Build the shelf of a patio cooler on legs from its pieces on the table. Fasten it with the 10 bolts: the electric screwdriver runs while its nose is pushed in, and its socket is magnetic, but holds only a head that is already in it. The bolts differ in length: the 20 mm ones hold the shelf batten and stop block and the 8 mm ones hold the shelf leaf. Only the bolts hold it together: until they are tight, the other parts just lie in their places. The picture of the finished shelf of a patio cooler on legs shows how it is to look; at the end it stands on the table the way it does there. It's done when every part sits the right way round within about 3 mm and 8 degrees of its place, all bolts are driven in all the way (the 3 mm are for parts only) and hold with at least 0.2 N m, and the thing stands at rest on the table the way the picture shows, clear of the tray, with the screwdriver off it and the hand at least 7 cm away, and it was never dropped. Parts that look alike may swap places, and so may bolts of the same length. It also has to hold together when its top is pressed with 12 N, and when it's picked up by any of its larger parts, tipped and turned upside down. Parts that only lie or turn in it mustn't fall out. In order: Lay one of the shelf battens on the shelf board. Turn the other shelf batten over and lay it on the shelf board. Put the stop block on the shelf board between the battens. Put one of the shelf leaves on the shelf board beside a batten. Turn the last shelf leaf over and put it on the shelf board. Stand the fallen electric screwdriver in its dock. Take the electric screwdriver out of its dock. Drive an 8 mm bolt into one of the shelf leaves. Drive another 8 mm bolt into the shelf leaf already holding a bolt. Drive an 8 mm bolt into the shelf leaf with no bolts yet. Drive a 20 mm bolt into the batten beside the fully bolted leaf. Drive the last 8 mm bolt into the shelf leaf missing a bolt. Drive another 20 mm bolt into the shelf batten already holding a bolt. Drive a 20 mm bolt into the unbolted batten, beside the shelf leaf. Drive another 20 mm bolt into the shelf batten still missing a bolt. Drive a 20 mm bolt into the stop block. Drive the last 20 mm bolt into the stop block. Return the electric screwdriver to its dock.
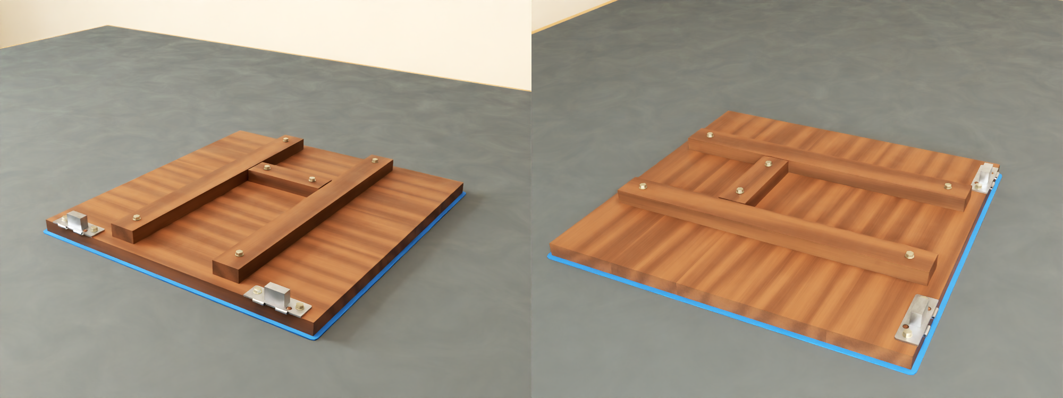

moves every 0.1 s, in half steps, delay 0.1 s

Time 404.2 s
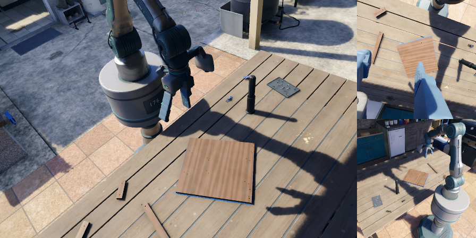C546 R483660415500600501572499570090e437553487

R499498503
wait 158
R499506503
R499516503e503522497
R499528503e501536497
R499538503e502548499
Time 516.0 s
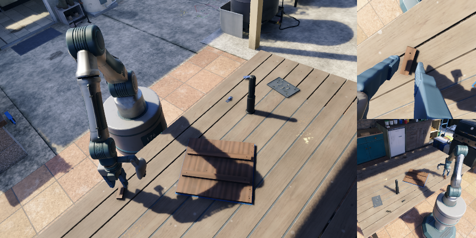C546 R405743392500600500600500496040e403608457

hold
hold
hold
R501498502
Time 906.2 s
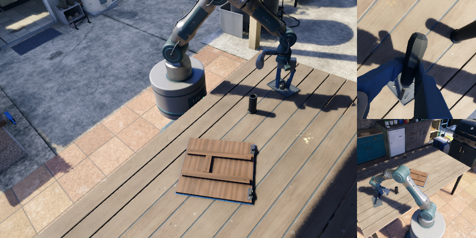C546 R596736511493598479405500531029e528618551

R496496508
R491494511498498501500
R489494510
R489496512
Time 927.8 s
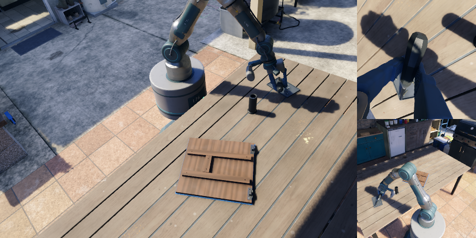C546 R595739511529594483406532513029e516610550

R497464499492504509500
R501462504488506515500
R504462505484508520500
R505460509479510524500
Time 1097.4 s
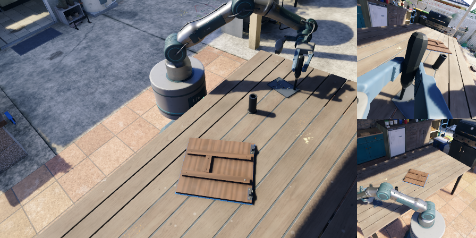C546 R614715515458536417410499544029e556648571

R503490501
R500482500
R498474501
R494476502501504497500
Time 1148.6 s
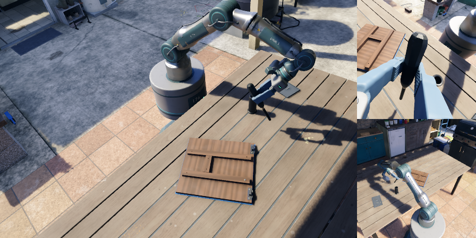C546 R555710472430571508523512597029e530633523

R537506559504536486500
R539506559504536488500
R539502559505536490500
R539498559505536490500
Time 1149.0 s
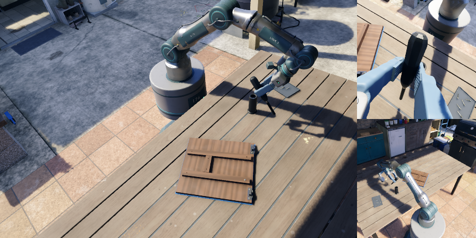C546 R563711484441576526547506588029e529633523

R541496558508536491500
R543496557508536493500
R546496554508536493500
R548492553511536494500
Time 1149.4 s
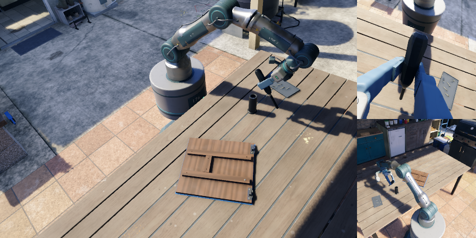C546 R572711496454578543568500573029e529632524

R547490552511538496500
R550490548511538496500
R550488547512536498500
R550486547514534497500
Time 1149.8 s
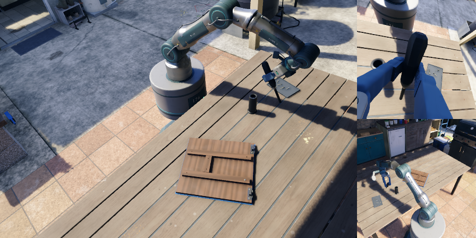C546 R583710507470575559585493552029e530632524

R549488545515534499500
R548490543515536501500
R548490541518534502500
R549488538518534502500
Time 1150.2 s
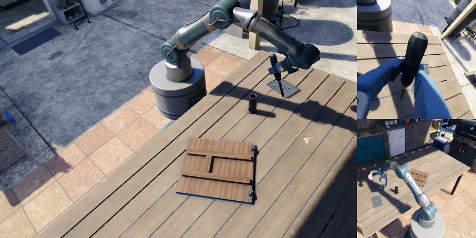C546 R593708516485568571595490529029e530633524

R551486533520534502500
R550486529520532504500
R549488526521532506500
R549488526521532506500
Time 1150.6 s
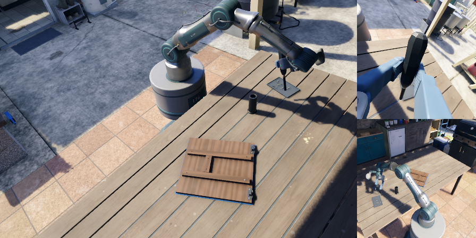C546 R604706523502558582599490505029e531634524

R548486522521530506500
R545488521523528507500
R542500517523526505500
R537516517520520502500
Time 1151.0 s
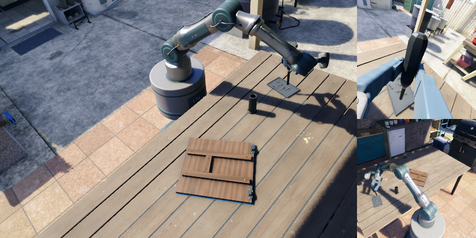C546 R615704528517545588598497483029e533636524

R529526516513514500500
R515534514
R503526509
hold
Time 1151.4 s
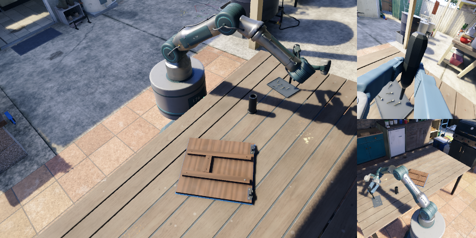C546 R621709531526537589596500472029e535640523

R498498501
hold
hold
hold
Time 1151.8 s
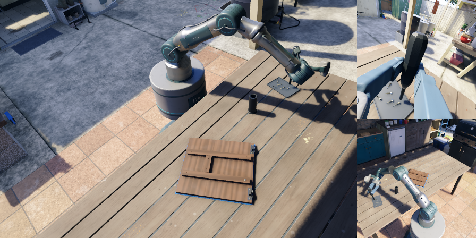C546 R621711532526537589596500472029e536640523

hold
R496496499502500499500
hold
hold
R498496501
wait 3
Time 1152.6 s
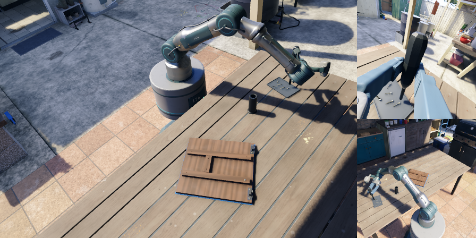C546 R621711532526536589596500472029e536641523

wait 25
R495498497
R493502492
R492506488
R494506487
R495502491
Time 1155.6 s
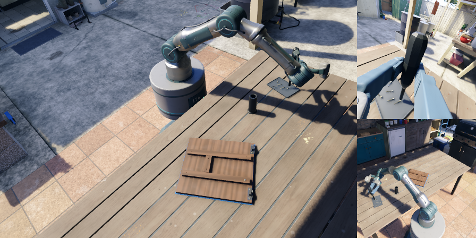C546 R620713530526536589596500472029e536642522

hold
hold
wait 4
R497498499
R497500499
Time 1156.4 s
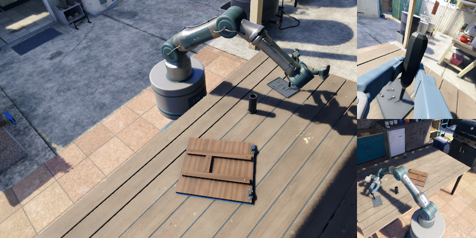C546 R620713529526536589596500472029e536642521

hold
R496500501
R496502501
R496502501
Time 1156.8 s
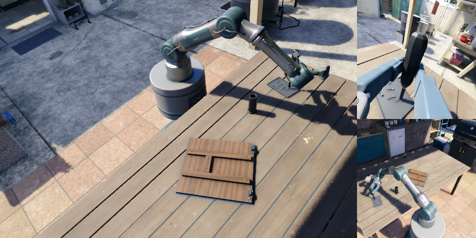C546 R620714529526536589596500472029e536643521

hold
R497500499
R497500499
R498500501
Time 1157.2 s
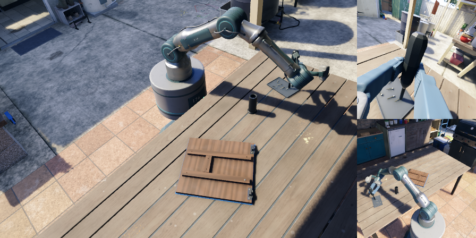C546 R620715529526536589596500472029e536643521

R496496501
hold
hold
hold
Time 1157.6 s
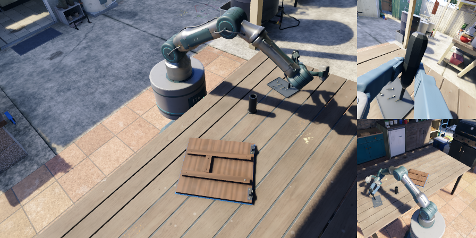C546 R620715529526536589596500472029e536643521

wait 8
R499498498
R501498497
R501498497
R501498497
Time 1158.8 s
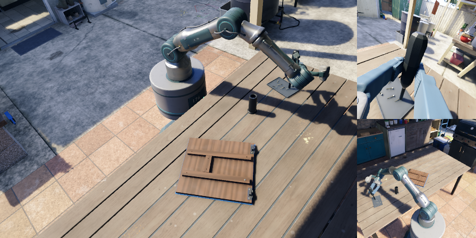C546 R621715529526536590596500472029e537644520

R503498497
R505498496
R505498496
R503498497
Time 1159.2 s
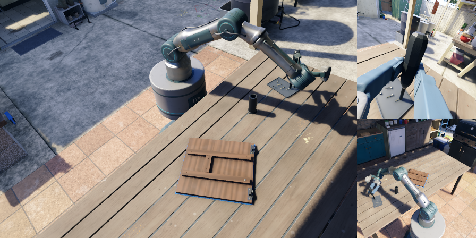C546 R622715528526536590596500472029e537645520

R503498497
R505496496
R505494496
R503490497
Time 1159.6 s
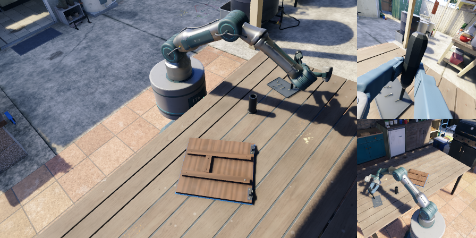C546 R623715527526536589596500472029e538646520

R499482498500500500500
R498476501
R499478503496500501500
R502484506494500502500
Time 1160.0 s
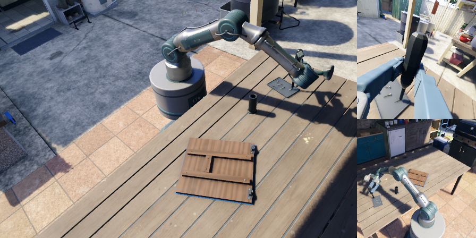C546 R624712527526537589596500472029e538646520

R505492513488498502500
R509500520480496505500
R513506527473496507500
R516508528469496508500
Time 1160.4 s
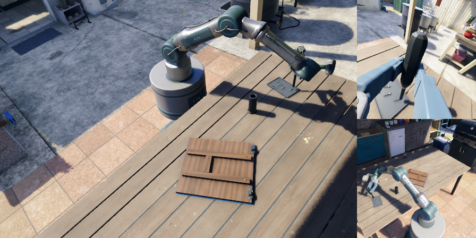C546 R626712530523547585597500474029e538643523

R514508529471496508500
R512508523475496506500
R508506516480498505500
R504502511486498503500
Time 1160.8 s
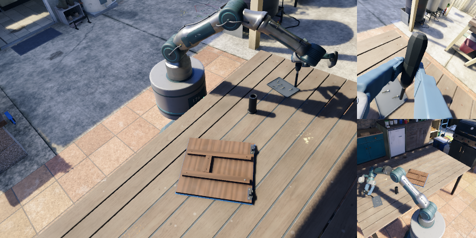C546 R629715536518564575597500477029e539639530

R500498506
hold
hold
hold
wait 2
